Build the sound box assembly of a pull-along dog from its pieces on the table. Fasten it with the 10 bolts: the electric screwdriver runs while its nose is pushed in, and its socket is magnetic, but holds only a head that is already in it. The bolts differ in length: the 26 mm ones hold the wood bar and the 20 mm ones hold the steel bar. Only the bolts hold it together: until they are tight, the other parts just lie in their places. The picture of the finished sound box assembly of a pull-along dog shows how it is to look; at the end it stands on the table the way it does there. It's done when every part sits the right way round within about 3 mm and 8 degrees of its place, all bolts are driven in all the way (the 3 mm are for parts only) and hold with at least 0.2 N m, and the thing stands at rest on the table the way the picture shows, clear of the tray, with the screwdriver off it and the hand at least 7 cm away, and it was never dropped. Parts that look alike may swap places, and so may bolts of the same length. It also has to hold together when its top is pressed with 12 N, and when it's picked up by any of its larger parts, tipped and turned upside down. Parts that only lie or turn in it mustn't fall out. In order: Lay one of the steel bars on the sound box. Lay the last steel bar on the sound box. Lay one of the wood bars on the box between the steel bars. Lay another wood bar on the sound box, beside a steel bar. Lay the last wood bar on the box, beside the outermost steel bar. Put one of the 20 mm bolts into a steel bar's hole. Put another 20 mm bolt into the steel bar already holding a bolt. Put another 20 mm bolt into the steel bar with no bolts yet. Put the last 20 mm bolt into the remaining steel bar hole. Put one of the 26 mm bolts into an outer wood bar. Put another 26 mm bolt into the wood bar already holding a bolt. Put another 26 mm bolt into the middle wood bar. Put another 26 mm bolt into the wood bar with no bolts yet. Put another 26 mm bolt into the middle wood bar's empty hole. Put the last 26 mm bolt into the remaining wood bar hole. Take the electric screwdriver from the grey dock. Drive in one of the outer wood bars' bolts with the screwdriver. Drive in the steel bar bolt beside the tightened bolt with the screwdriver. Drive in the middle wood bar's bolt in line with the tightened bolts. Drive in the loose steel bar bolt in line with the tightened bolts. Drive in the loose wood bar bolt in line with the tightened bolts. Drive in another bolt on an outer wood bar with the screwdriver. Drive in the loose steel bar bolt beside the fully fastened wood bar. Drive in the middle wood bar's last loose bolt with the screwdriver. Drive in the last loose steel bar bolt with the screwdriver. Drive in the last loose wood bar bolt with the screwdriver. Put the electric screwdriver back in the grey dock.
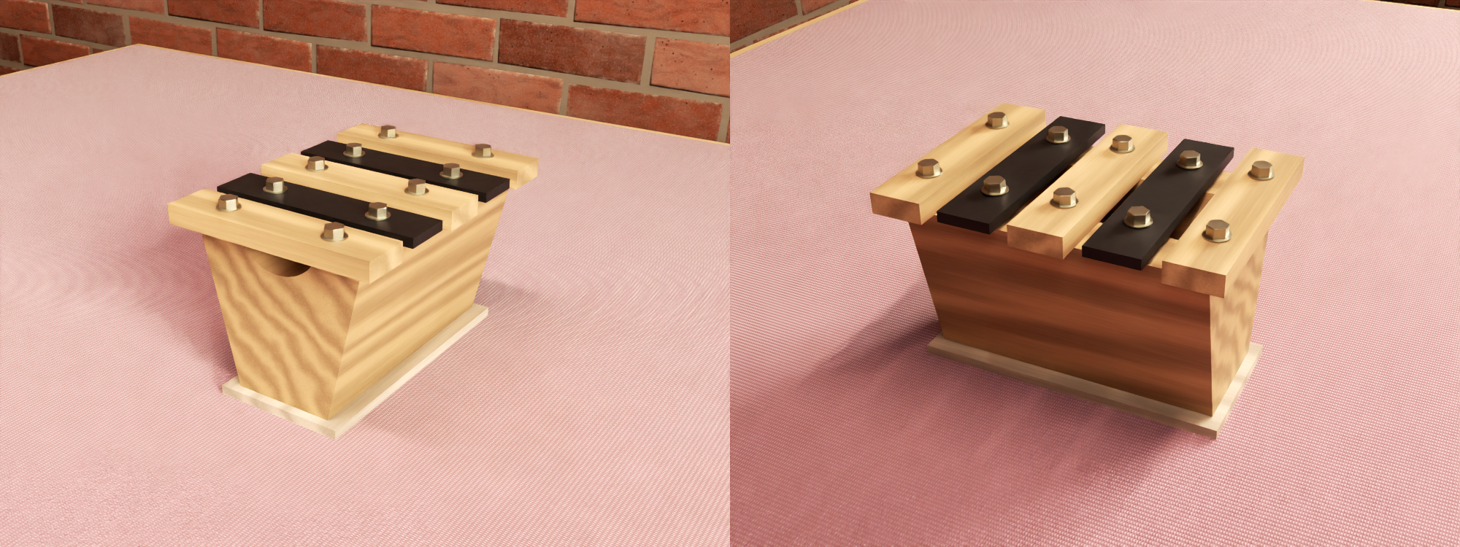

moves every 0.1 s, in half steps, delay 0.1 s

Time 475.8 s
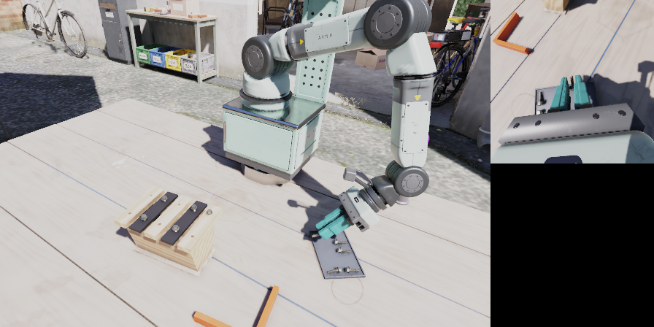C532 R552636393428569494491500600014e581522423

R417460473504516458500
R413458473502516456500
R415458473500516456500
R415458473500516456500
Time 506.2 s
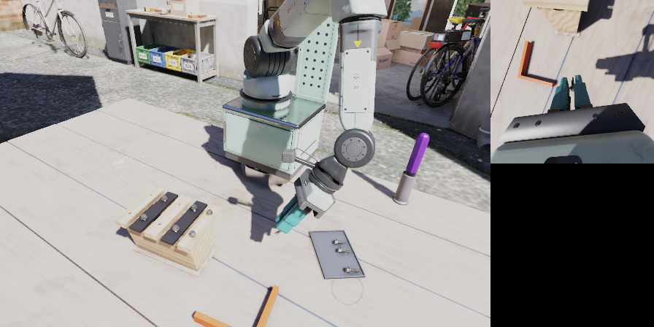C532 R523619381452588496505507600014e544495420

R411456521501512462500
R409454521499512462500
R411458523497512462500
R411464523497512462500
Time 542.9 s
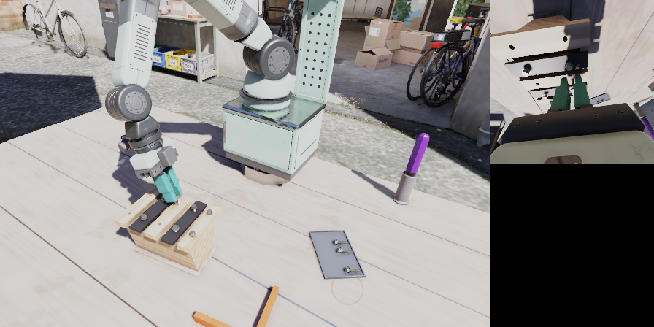C532 R466616397534593488535499593014e461496450

R500510500
R500510500
R500508500
hold
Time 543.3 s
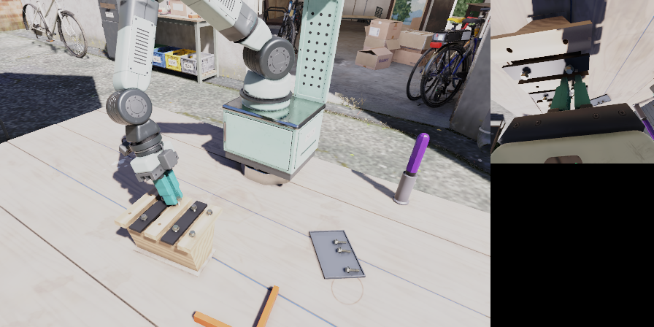C532 R466618397533593488536499593014e461497450

hold
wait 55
R500500500500500498514
R500500500500500498504
R500500500500500500500
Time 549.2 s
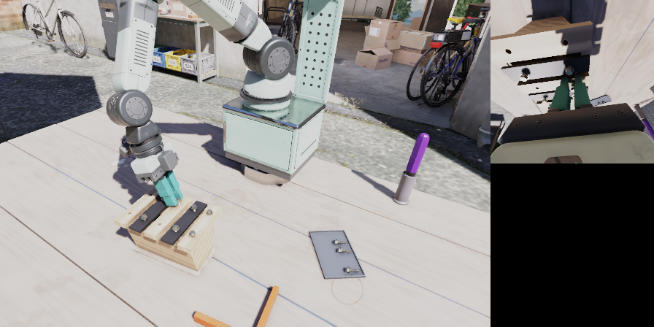C532 R466618397534593488535499593016e460498449

hold
hold
hold
hold
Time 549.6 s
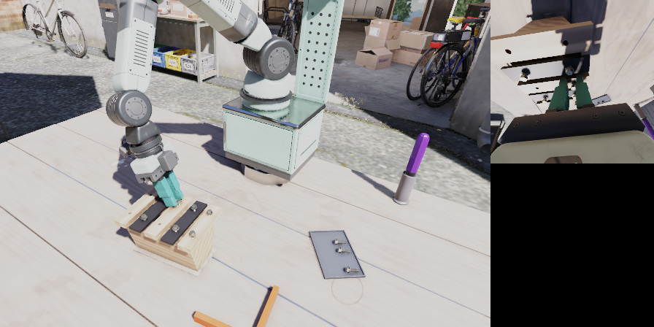C532 R466618397534593488535499593018e460498449

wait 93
R500496500
R502488498
R504476496500504502500
R512470492502510504500
R524468487506520510500
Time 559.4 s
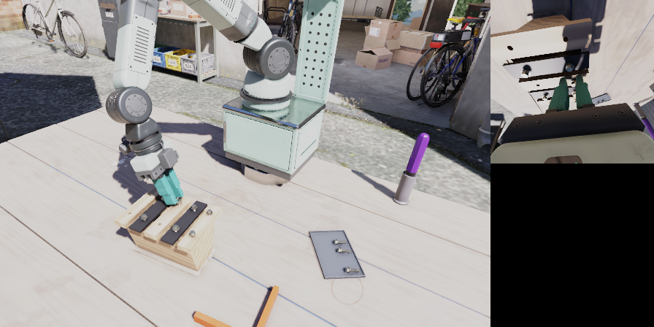C532 R467616396533593488536499593018e462496450

R539474479507532514500
R555482474511542520500
R565490474515550523500
R571494477519554523500
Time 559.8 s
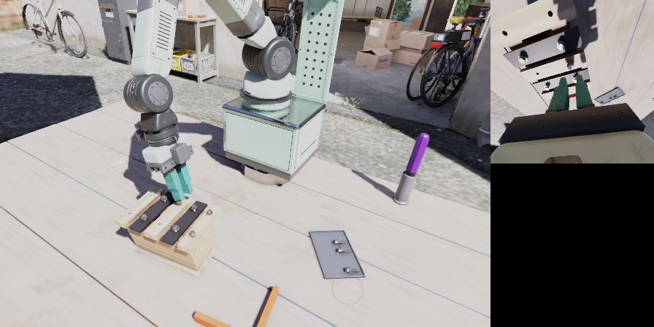C532 R474611392521597487555499583018e475487445

R571498479521556521500
R577502477523558521500
R577508479525558519500
R577514483527556515500
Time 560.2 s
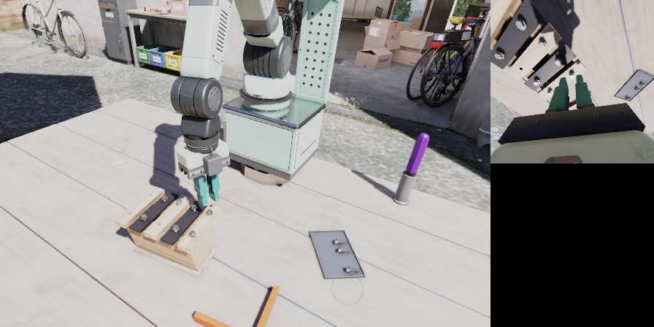C532 R489610387503600498584499555018e502484431

R579518485528556511500
R578524491530556509500
R582530495530558507500
R582532497530558503500
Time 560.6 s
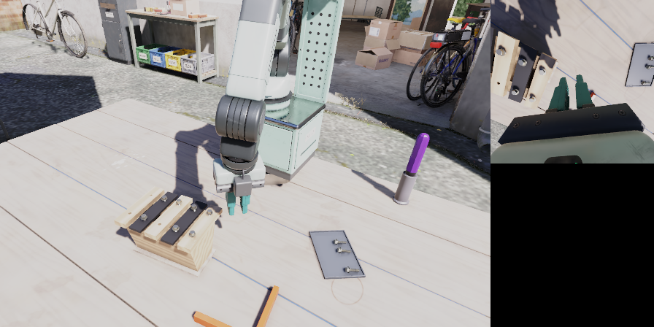C532 R505614384498598518598499518018e521491420

R578530499530556499500
R578530501530556495500e524558459
R578530503530558491500
R576528507528556489500
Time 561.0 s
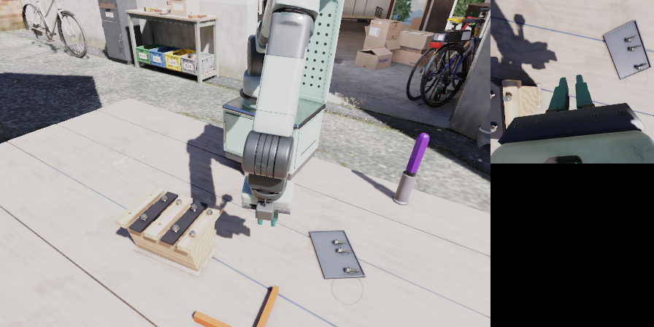C532 R521620383509592538597500476018e528502411

R576528511526556487500
R576530515525558483500
R573530517523558481500
R575532519523558479500
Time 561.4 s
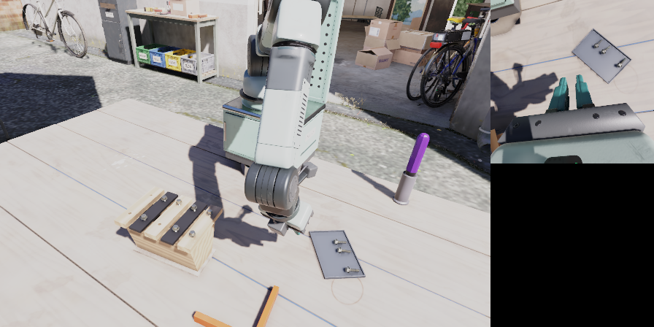C532 R537626385535582546580500440018e527512405

R575530523519558477500
R571528525517558475500
R569526527513556472500e450530488
R569530527511554472500
